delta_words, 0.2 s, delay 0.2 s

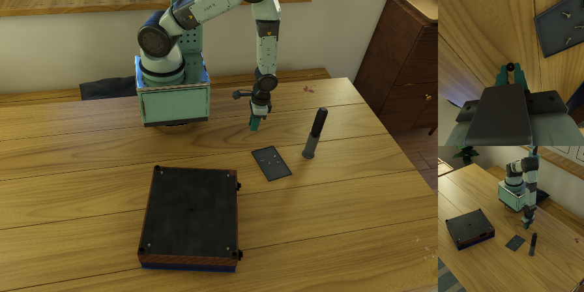R 175 914 968, -7 100 -1, 7 0 -100, 17. Camera 973, 3 73 68, 100 -5 0

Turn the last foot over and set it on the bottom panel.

R right 1 up 2 near 2 tipnear 6 ccw 22 tipleft 21 close 17
